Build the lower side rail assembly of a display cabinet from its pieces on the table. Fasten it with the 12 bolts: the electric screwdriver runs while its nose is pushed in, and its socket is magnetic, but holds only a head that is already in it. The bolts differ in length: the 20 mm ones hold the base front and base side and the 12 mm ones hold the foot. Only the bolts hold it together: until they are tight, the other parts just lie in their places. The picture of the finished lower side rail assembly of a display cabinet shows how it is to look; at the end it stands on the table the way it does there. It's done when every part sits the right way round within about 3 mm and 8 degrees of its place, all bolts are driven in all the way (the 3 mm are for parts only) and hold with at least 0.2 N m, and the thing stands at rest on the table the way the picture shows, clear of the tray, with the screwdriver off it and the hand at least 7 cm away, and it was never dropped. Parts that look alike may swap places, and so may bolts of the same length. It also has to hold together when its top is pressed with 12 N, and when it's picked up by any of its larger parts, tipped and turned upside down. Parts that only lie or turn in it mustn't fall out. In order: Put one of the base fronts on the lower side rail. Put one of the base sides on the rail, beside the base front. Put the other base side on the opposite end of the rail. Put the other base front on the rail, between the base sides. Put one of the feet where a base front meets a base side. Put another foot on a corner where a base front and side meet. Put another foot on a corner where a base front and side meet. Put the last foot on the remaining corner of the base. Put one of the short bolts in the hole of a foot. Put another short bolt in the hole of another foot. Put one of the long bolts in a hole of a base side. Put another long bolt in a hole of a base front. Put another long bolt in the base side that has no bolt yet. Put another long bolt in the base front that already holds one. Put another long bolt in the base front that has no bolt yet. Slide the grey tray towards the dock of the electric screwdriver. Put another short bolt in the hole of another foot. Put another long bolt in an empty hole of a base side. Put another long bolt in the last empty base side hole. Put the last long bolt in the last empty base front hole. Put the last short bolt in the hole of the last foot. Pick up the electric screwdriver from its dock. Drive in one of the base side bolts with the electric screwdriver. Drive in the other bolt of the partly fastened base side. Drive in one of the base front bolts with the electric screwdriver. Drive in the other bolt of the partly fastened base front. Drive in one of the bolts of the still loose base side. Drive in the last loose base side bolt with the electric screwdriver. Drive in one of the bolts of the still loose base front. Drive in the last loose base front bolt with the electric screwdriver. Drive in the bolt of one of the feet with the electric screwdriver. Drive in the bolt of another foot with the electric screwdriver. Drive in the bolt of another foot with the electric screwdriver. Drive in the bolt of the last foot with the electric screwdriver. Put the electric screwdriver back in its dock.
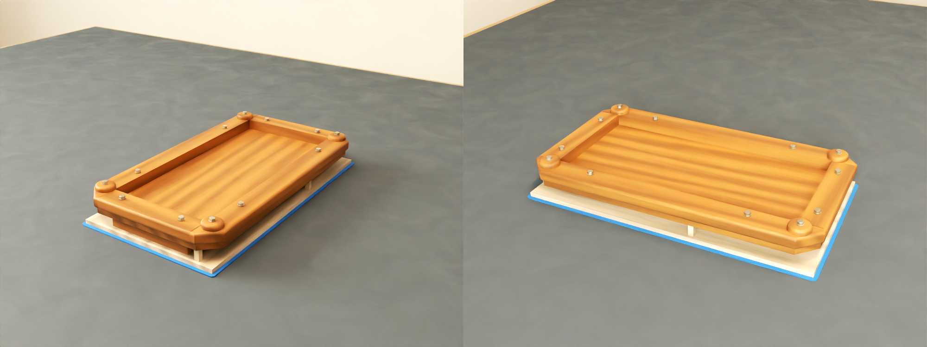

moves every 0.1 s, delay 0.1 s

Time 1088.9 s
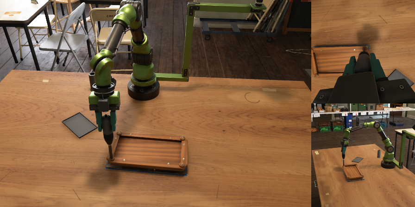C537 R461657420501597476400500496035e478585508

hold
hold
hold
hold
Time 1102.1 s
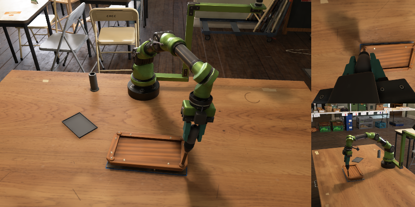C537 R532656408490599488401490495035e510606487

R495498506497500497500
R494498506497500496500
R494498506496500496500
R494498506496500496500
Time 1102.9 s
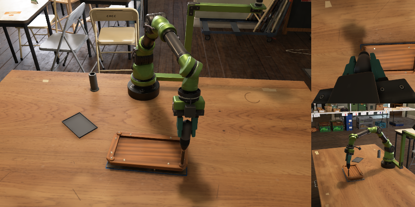C537 R527655412500597478400499497035e502592498

hold
hold
hold
hold
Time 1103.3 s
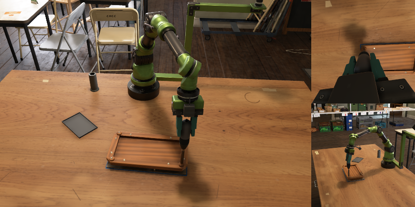C537 R527655413500598478400499496035e502592499

R500499500499500499500
hold
R500499500500500500500
R500499500
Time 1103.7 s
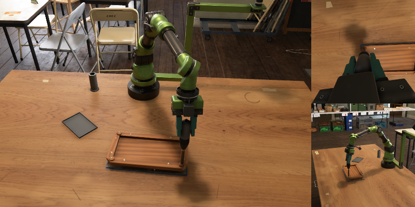C537 R527655413501597477400500496035e502592499

hold
hold
hold
hold
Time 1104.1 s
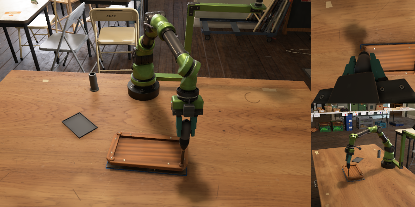C537 R527655412501597477400500496035e502592499

hold
hold
hold
hold
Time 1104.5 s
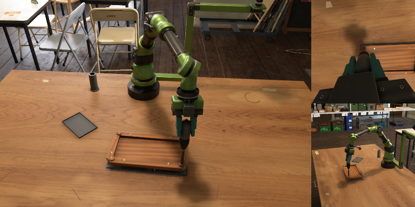C537 R527655412501597477400500496035e502592499

hold
hold
hold
hold
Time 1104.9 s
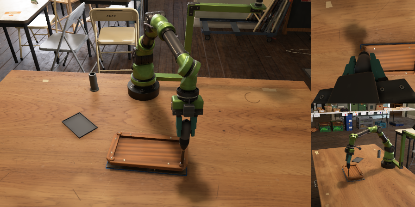C537 R527655412501597477400500496035e502592499

hold
hold
hold
hold
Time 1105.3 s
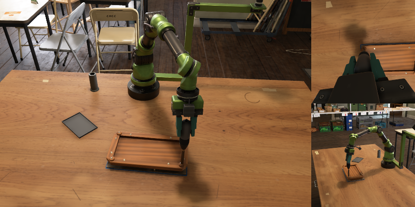C537 R527655412501597477400500496035e502592499

hold
hold
hold
hold
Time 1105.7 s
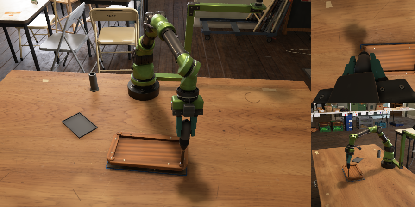C537 R527655412501597477400500496035e502592499

hold
hold
hold
hold
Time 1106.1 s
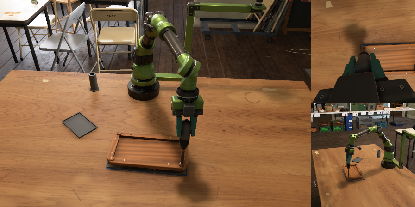C537 R527655412501597477400500496035e502592499

R500500500
R500500499
R499500499
R500500499
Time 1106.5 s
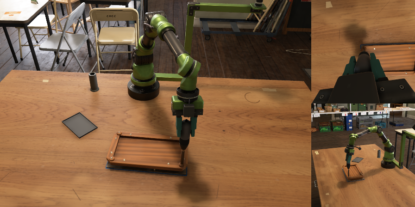C537 R527655412501597477400500496035e502592499

R501500499
R502500501
R501500502
R500500502
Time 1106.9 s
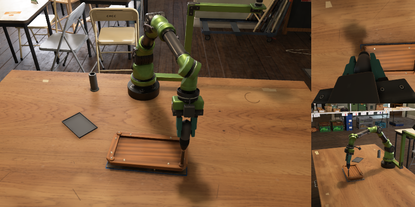C537 R527655412500597477400500496035e502592498

R499500502
R498500501
R498500499
hold
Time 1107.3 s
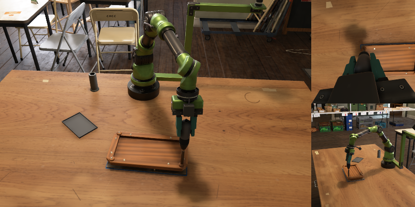C537 R527655413501597477400500496035e501592499

R500500498
hold
R501501500
R501501501
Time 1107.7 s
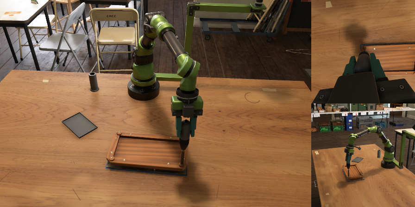C537 R527655412501597478400500496035e502592498

R500501501
R500502501
R500503501
R500503501
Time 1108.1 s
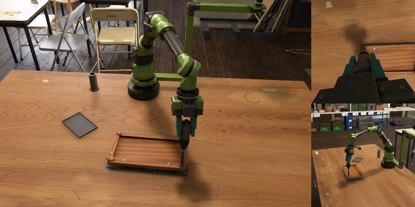C537 R527656412501597477400500496035e502592499

R500504502
R500505501
R500504501
hold
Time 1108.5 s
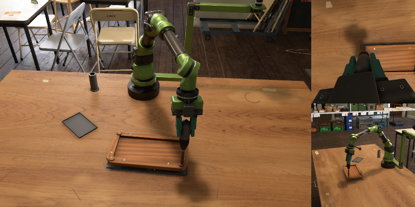C537 R527656413501597476400500496035e501592499

R500504501
hold
hold
R500504501
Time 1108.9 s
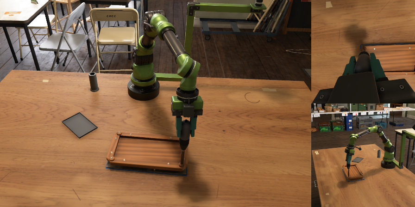C537 R527656413501597476400500496035e501592499

hold
R500504501
hold
R500504501
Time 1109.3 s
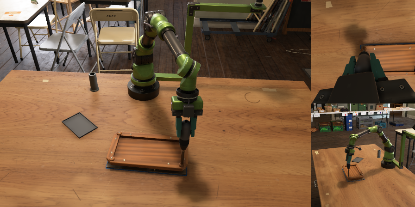C537 R527656413501597476400500496035e501592499

hold
R500504501
hold
R500504501
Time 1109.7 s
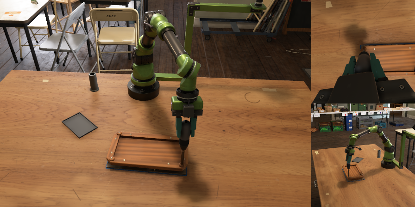C537 R527656413501597476400500496035e501592499

hold
R499504501
hold
R500504501
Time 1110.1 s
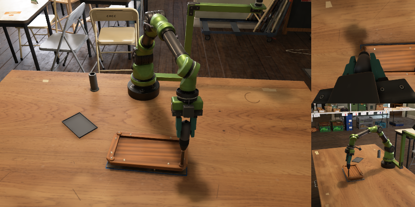C537 R527657413501597476400500496035e501592499

hold
R500504501
hold
R500504501
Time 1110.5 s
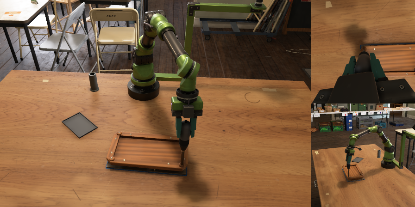C537 R527657413501597476400500496035e501592499

hold
R500504501
hold
R500504501
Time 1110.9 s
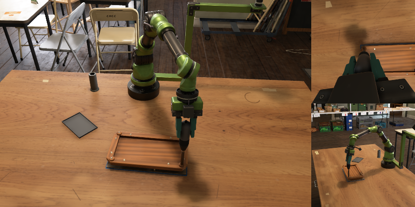C537 R527657413501597476400500496035e501592499

R500504501
hold
R500504501
hold
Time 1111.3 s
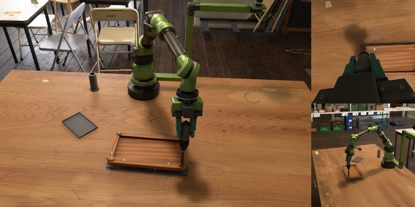C537 R527657413501597476400500496035e501592499

hold
R500504501
hold
hold
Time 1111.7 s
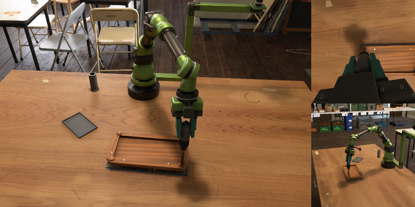C537 R527657413501597476400500496035e501592499

R500504501
hold
hold
hold
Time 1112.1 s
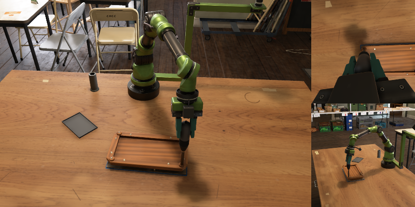C537 R527657413501597476400500496035e501592499

hold
hold
hold
hold
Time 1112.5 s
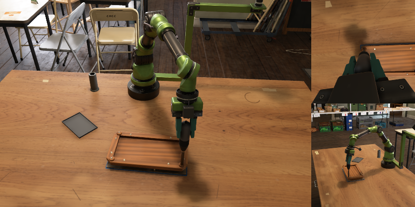C537 R527657413501597476400500496035e501592499

hold
hold
hold
hold
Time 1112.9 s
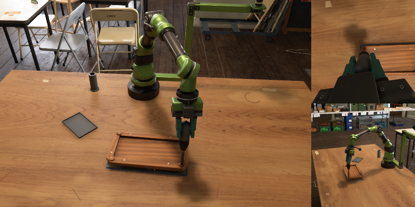C537 R527657413501597476400500496035e501592499

hold
hold
hold
hold
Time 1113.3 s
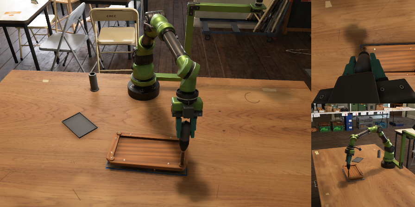C537 R527657413501597476400500496035e501592499

hold
hold
hold
hold
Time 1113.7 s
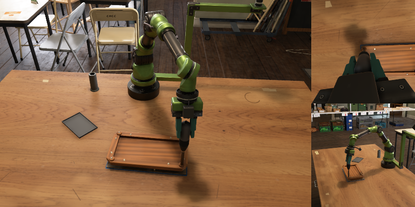C537 R527657413501597476400500496035e501592499

hold
hold
hold
hold
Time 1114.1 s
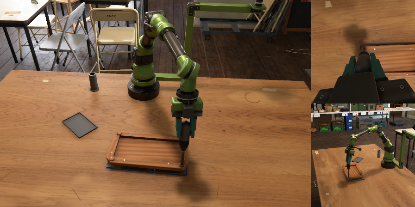C537 R527657413501597476400500496035e501592499

hold
hold
hold
hold
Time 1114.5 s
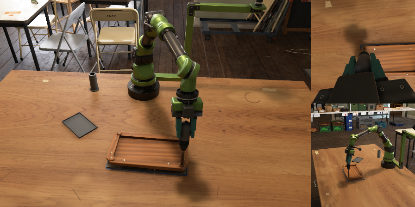C537 R527657413501597476400500496035e501592499

hold
hold
hold
hold
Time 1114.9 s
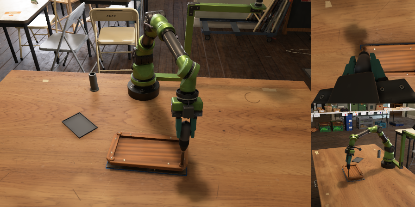C537 R527657413501597476400500496035e501592499

hold
hold
hold
hold
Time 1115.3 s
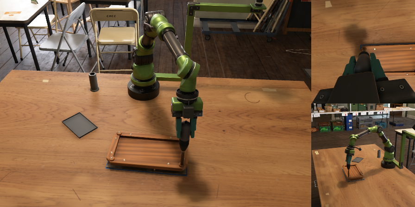C537 R527657413501597476400500496035e501592499

hold
hold
hold
hold
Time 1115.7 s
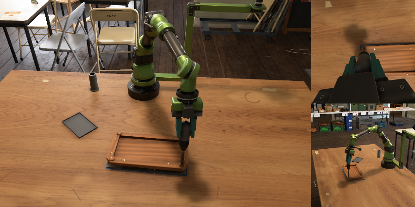C537 R527657413501597476400500496035e501592499

hold
hold
hold
hold
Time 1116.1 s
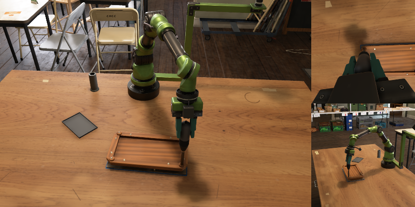C537 R527657413501597476400500496035e501592499

hold
hold
hold
hold
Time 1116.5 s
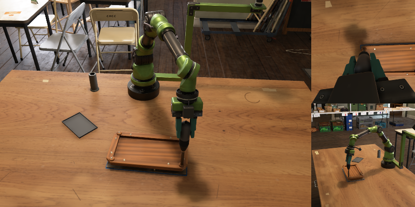C537 R527657413501597476400500496035e501592499

hold
hold
hold
hold
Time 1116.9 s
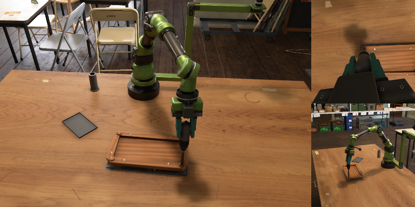C537 R527657413501597476400500496035e501592499

hold
hold
hold
hold
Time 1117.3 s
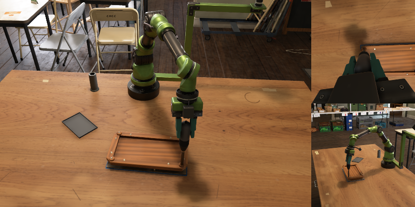C537 R527657413501597476400500496035e501592499

hold
hold
hold
hold
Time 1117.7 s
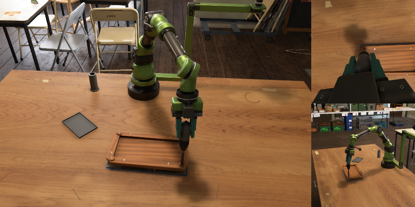C537 R527657413501597476400500496035e501592499

hold
hold
hold
hold
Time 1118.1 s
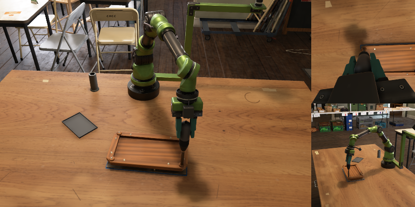C537 R527657413501597476400500496035e501592499

hold
hold
hold
hold
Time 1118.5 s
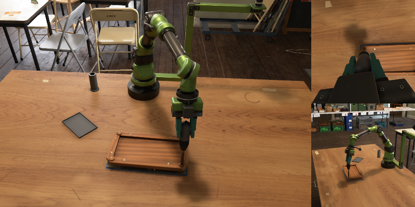C537 R527657413501597476400500496035e501592499

hold
hold
hold
hold
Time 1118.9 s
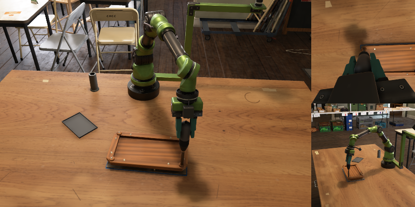C537 R527657413501597476400500496035e501592499

hold
hold
R500502500
R500498499
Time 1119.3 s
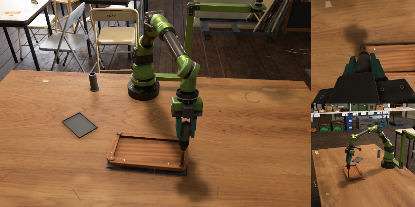C537 R527657413501597476400500496035e501592499

R500496499
R500493500
R500487503
R502483508
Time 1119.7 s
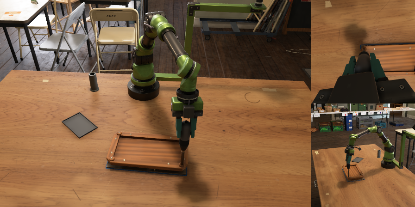C537 R527655413501597477400500496035e501592499

R504487518498499501500
R506493530497499502500
R508495538497500502500
R508496543497500502500
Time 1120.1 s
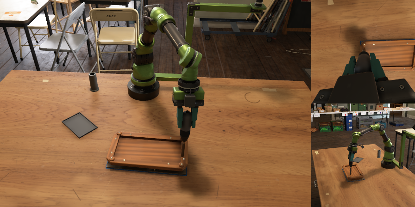C537 R529651423499597474400498496035e500584511

R508496545497499501500
R508496545497499501500
R507496540497499502500
R506496533498499502500
